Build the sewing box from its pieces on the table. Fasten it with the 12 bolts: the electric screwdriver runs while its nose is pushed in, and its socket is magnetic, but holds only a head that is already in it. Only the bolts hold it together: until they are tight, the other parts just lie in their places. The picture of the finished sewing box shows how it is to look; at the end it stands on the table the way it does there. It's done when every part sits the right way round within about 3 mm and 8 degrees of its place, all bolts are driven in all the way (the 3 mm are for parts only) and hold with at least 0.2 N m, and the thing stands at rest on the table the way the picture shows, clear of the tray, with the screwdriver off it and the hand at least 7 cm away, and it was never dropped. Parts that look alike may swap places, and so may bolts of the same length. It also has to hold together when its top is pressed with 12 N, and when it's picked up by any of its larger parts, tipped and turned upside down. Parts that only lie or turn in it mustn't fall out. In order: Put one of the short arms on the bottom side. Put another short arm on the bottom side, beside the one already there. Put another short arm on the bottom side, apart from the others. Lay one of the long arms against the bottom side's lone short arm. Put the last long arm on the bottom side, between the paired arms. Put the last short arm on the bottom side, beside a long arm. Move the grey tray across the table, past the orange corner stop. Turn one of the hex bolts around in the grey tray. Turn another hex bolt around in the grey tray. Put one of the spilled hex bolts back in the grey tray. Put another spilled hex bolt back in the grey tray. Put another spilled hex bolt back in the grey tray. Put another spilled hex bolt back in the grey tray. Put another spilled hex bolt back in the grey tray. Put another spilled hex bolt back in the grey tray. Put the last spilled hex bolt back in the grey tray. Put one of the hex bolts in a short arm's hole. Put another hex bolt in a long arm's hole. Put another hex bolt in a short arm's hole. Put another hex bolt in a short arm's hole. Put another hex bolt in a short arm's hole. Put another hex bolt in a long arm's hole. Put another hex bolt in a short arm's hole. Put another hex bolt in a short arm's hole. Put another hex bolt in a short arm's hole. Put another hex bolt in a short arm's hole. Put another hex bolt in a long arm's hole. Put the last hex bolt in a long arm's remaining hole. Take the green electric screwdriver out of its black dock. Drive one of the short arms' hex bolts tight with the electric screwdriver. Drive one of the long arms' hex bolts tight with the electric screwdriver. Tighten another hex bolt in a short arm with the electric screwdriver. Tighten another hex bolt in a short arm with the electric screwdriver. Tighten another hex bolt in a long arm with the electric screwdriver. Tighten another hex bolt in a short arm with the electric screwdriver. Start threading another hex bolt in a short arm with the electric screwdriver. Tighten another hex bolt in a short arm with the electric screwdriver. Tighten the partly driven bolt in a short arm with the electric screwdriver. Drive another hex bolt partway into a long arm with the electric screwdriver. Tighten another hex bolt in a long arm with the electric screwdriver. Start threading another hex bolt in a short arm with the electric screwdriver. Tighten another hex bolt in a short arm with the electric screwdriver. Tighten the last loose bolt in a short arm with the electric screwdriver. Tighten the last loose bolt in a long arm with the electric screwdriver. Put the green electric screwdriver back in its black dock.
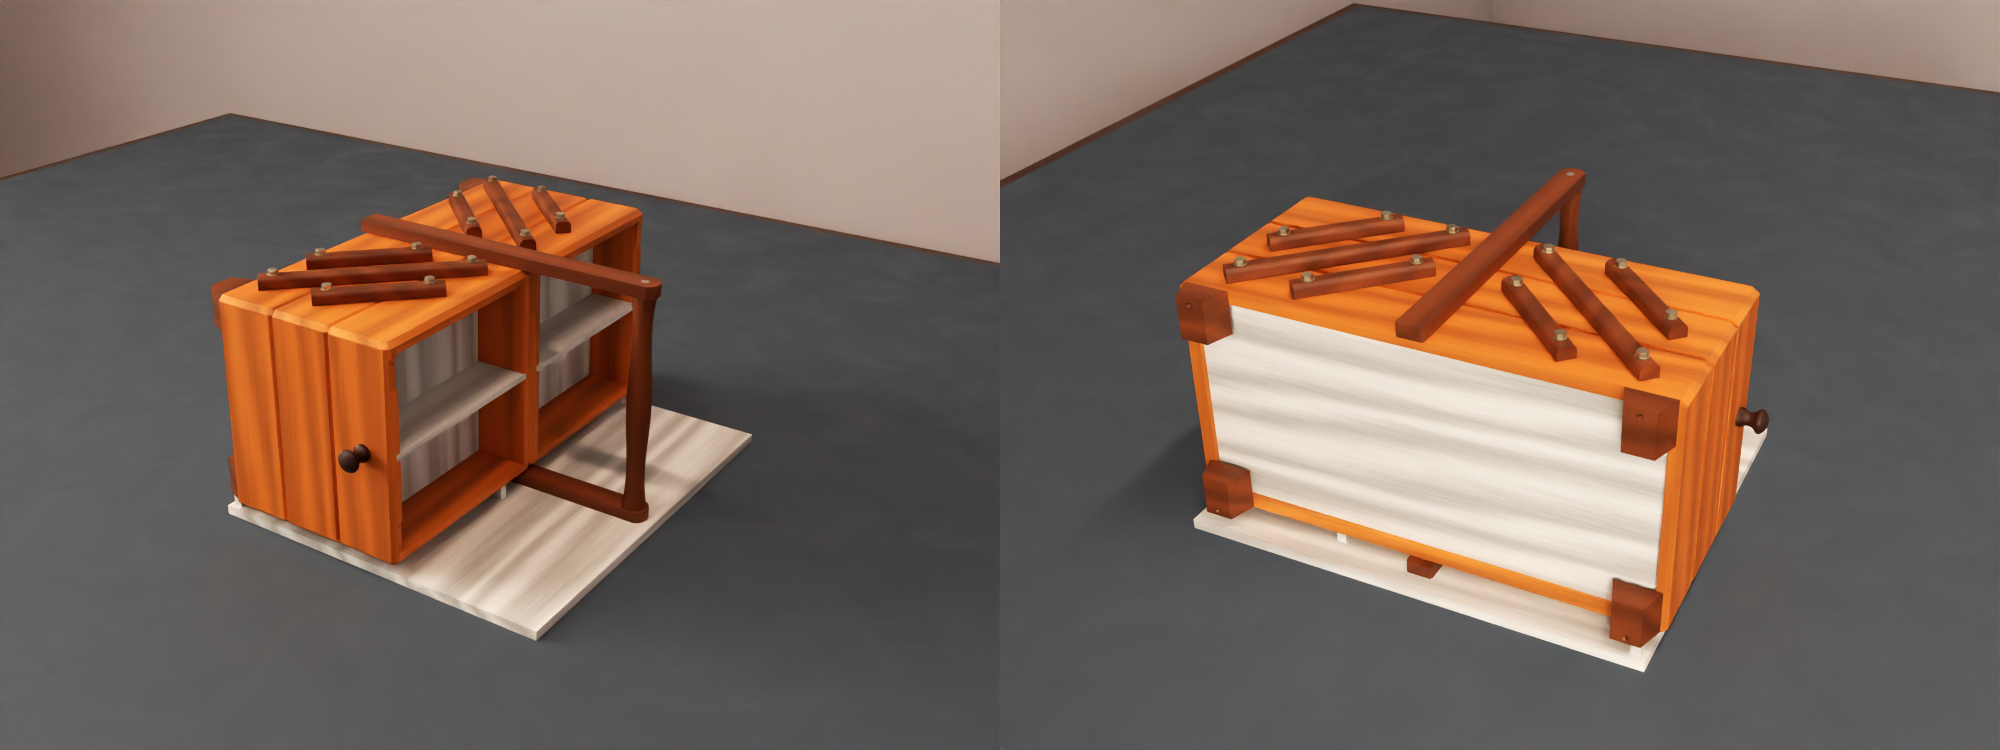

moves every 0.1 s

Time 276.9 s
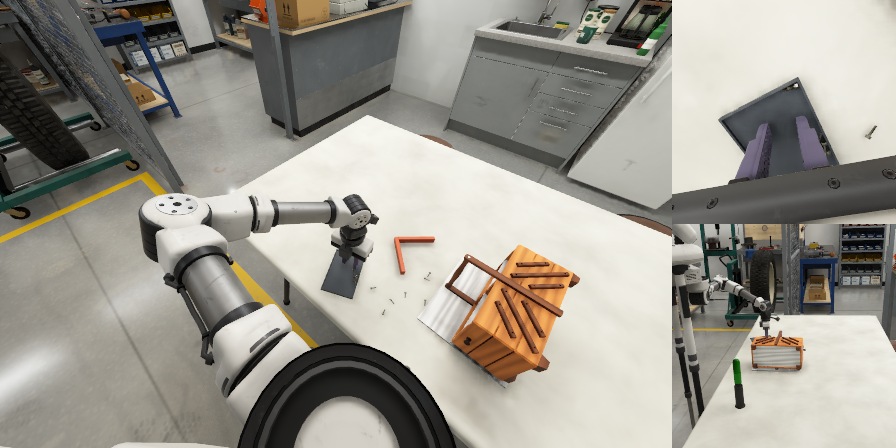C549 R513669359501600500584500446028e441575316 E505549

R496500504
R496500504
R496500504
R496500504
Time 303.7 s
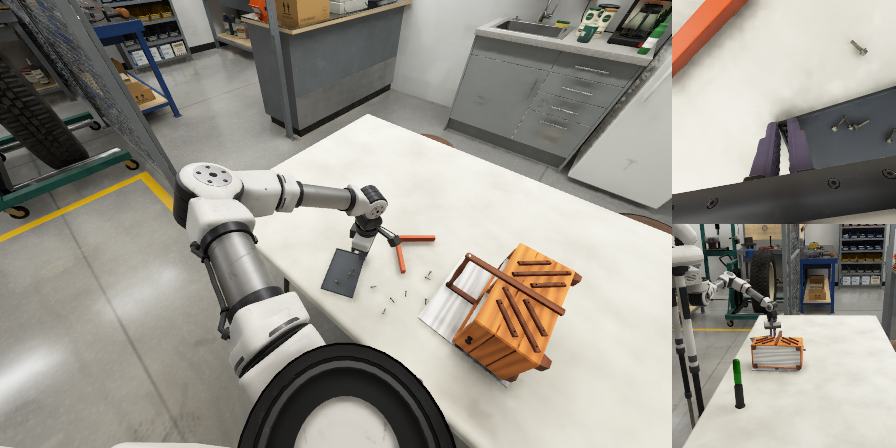C549 R523667365500600499460499408010e452568325 E505549

hold
R500501500
hold
R500501500500500500497
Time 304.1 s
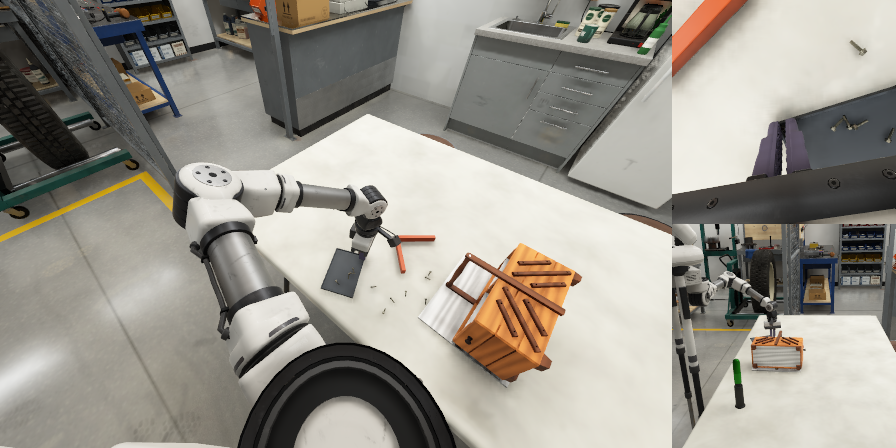C549 R523667364500600499460499408006e452568325 E505549

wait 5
R500500500
R500497500
R500494500500499500500
R499492500500497500500
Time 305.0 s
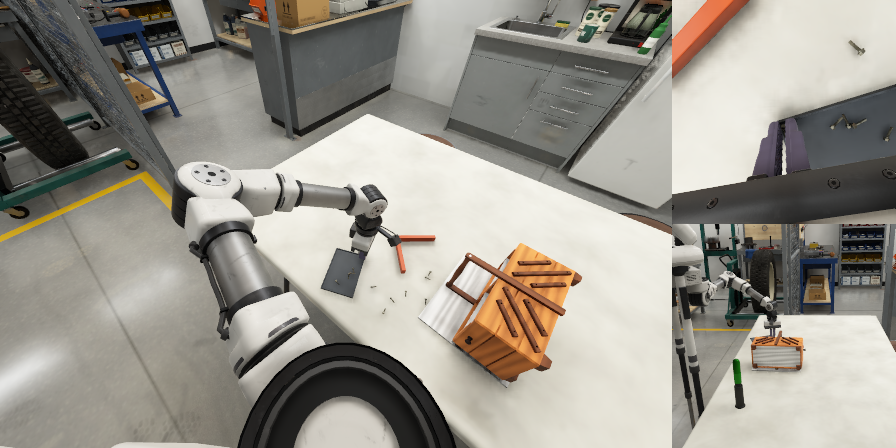C549 R523666364500600499460499408006e452567325 E505549

R499492500500494500500
R498494500500491500500
R497496499500487500500
R496497499500483500500
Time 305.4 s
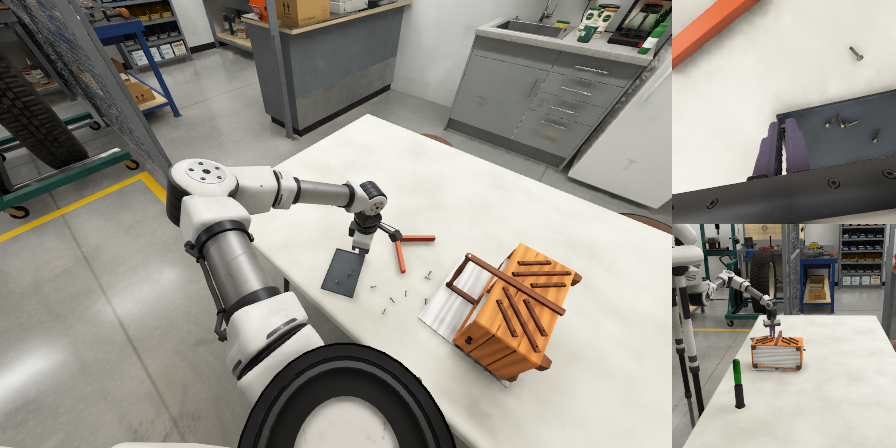C549 R522664364500600499472499404006e451566324 E505549

R496498500500481500500
R497498500500481500500
R497499499500481500500
R496499499500481500500
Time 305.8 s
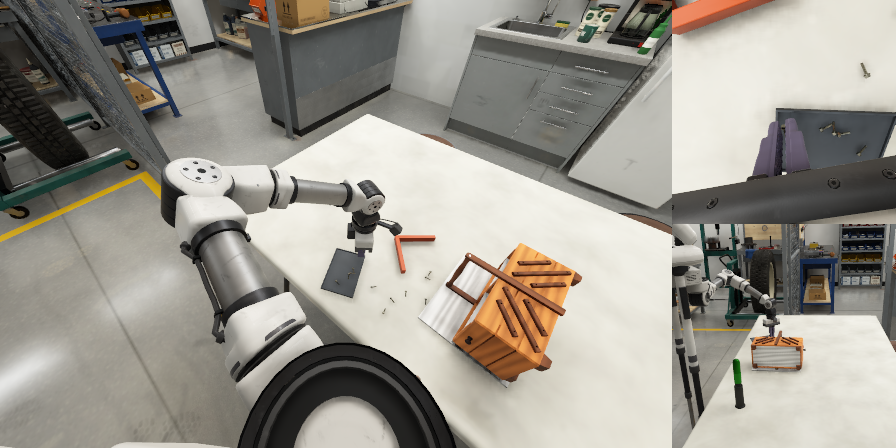C549 R521663364501600499495499400006e450565323 E505549

R496499500500481500500
R496499500500481500500
R496499499500481500500
R496500498500481500500
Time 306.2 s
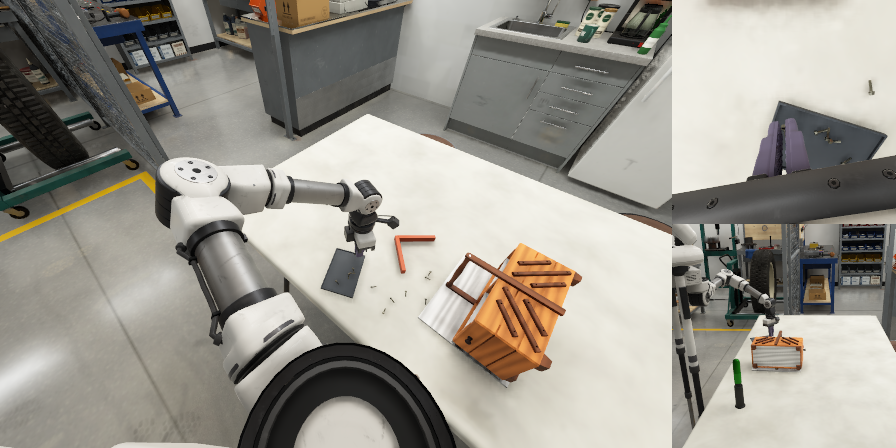C549 R519662364501600500526500404006e449564322 E505549

R496500499500481500500
R496499499500481500500
R496499499500481500500
R496499499500481500500
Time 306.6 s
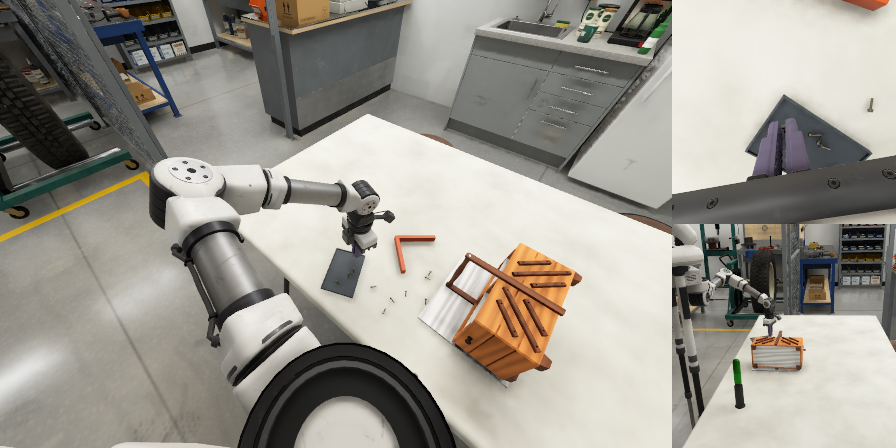C549 R517662363501600500549499413006e448563321 E505549

R495500499500481500500
R496500499500481500500
R496500500500481500500
R496499500500481500500e496502498
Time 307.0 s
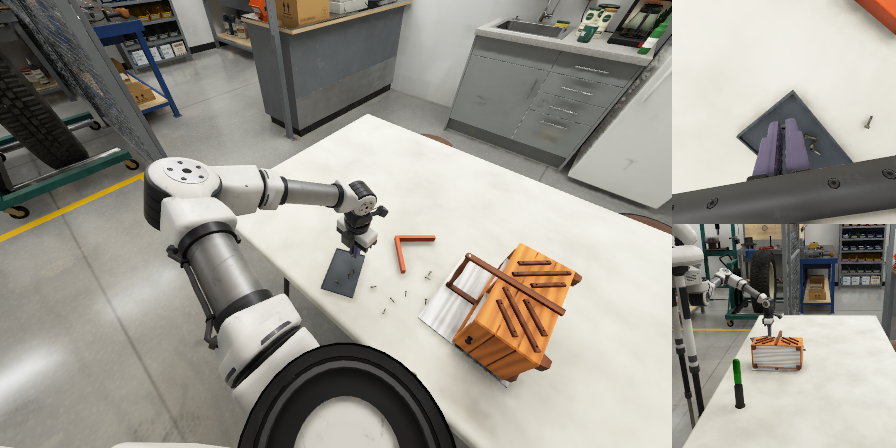C549 R516662363501600500573499432006e447562320 E505549

R496499499500481500500
R496500499500481500500
R496501499500481500500
R496500499500481500500
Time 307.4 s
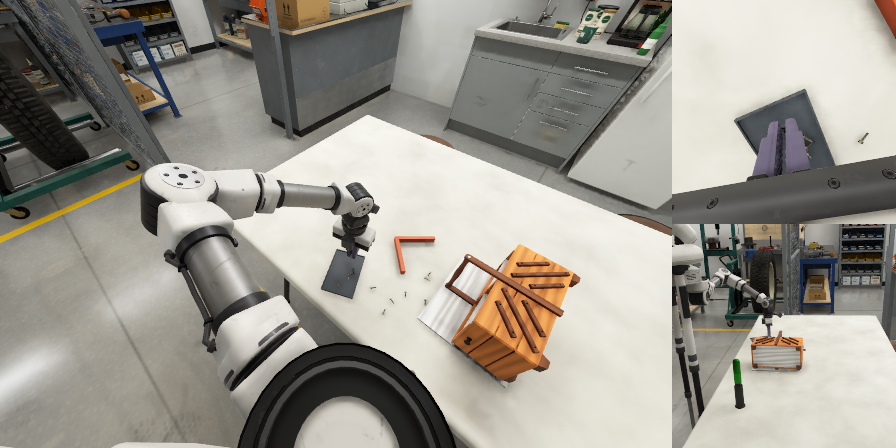C549 R514663363501600500589499454006e445564319 E505549

R496500499500481500500
R496500499500480500500
R496500499500480500500
R495501499500481500500
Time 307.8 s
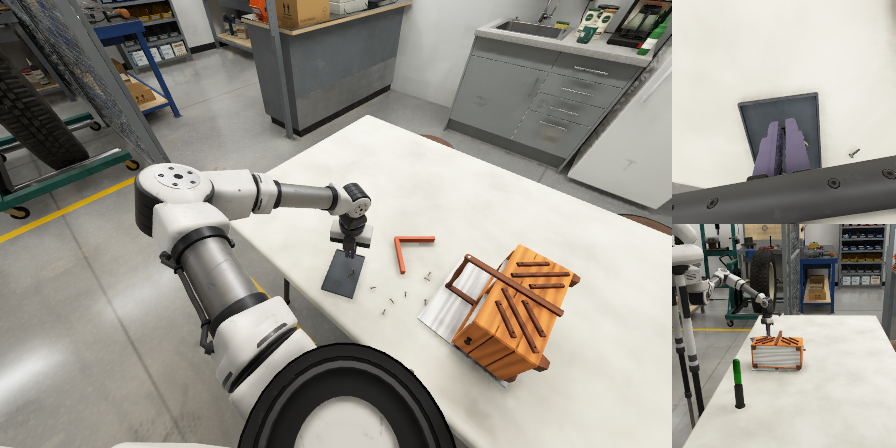C549 R512663362501600500598499481006e444563318 E505549

R495501499500481500500
R495501499500481500500
R496500499500481500500
R496500499500481500500
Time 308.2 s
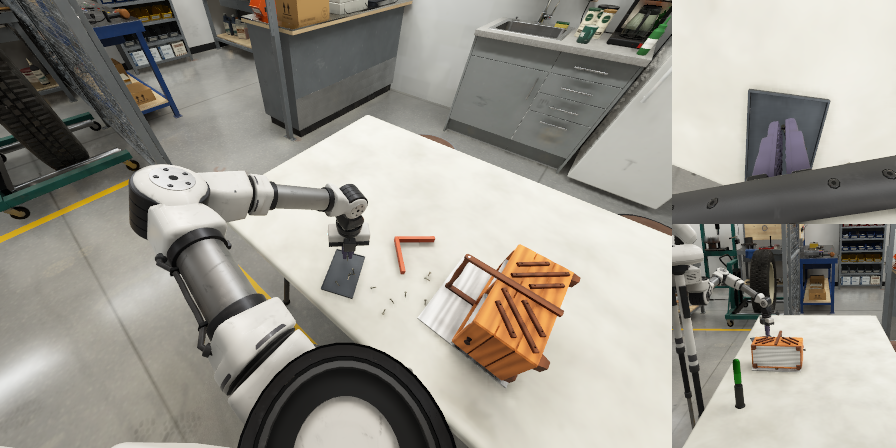C549 R510664362500600501600499508006e443563317 E505549

R496500499500481500500
R496501499500481500500
R496501499500481500500
R496501499500481500500
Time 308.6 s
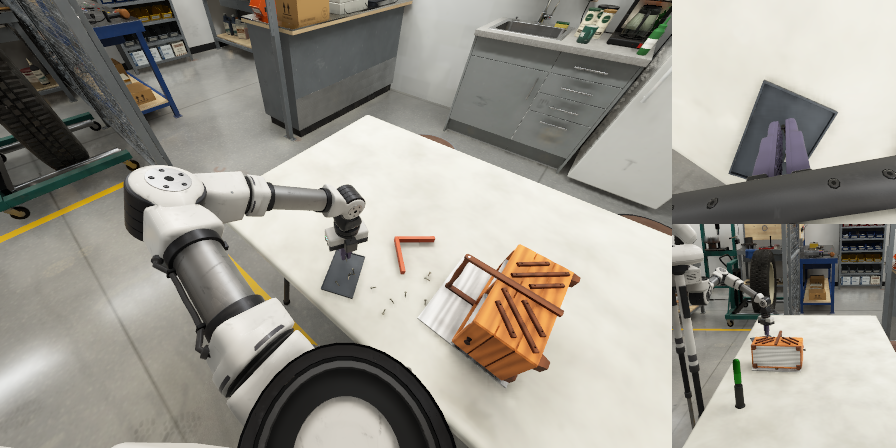C549 R509664361500600501594499535006e442563316 E505549

R496501499500481500500
R496502499500481500500
R496502499500481500500
R496502499500481500500
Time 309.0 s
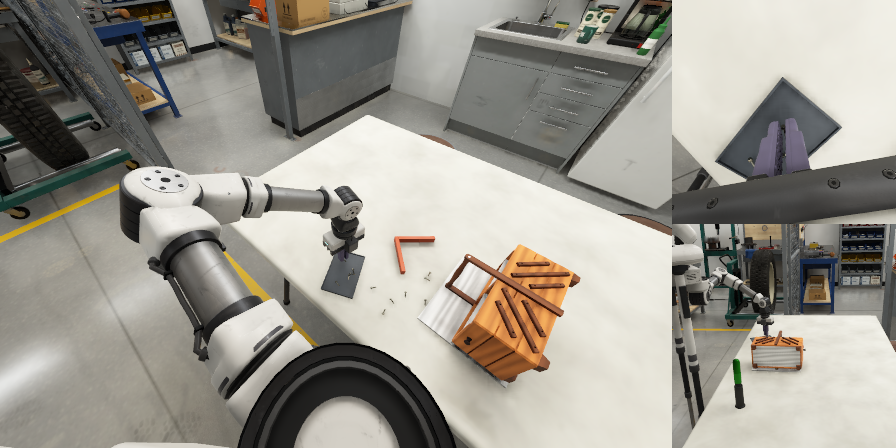C549 R507664361500600501580499560006e442563315 E505549

R497502499500483500500
R497502499500486500500
R497503499500488500500
R497503500500491500500
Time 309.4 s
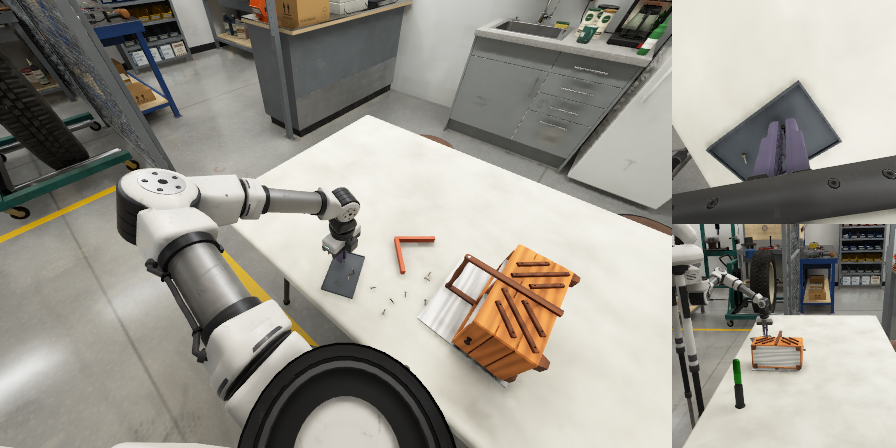C549 R506665361500600501565499576006e441563315 E505549

R498504500500494500500
R499506500
R500507499
R500506499
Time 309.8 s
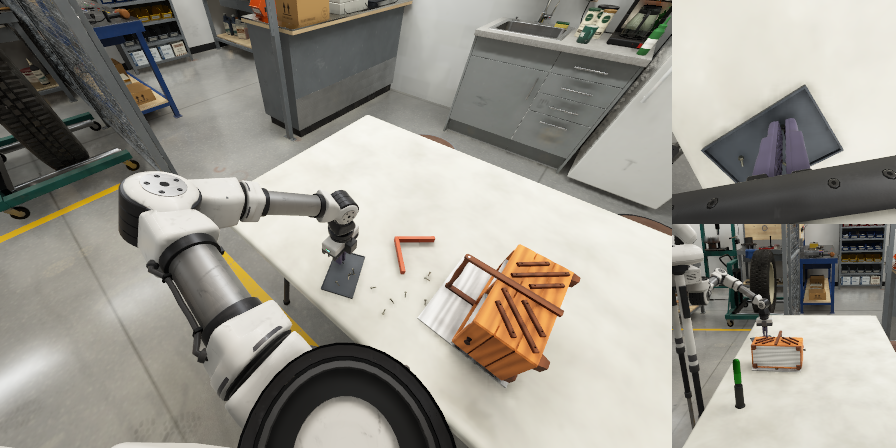C549 R505668361500600501561499579006e441564315 E505549

R500505500500500500506
hold
hold
hold
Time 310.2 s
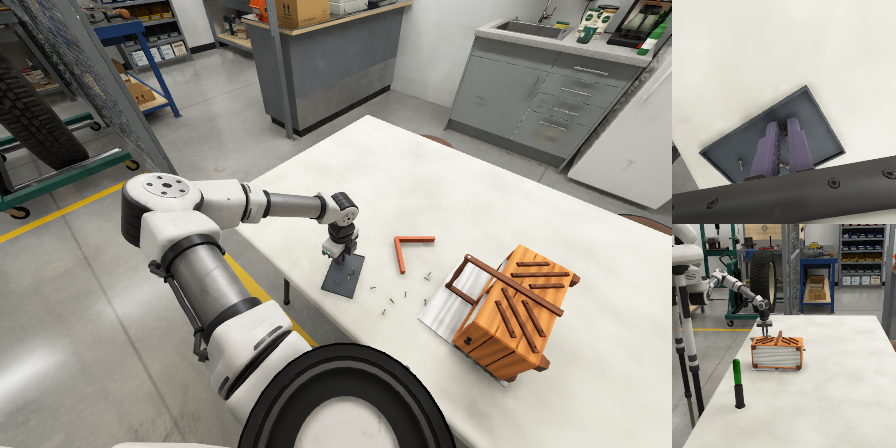C549 R505669361500600501561499579010e441565315 E505549

R500500500
hold
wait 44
R500498500
R500494500500500500522
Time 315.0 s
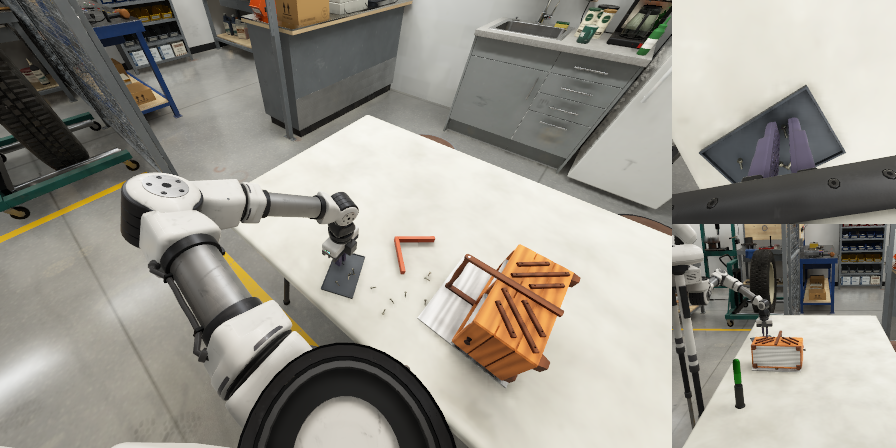C549 R505668360500600501561499579012e441565315 E505549

R501490500
R501486500
R506482498
R512479497499499499500
